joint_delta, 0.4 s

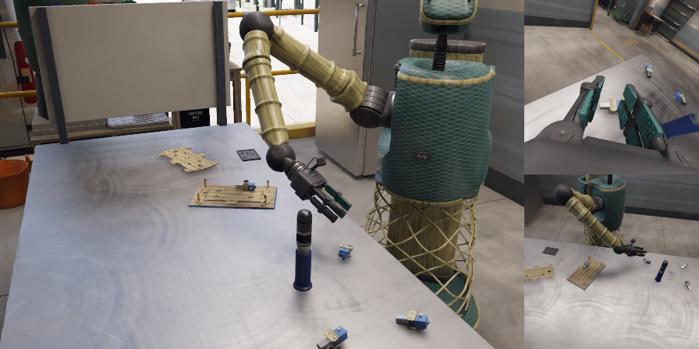R joints 143 41 14 120 -133 31 40, 680 -147 113, 25 86 -45, 97 -21 13, 35. Torso joints 455. Base. Camera 1883 200 750, -83 -40 -39, -43 90 -1

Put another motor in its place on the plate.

R502483491485482519501500 B500500500
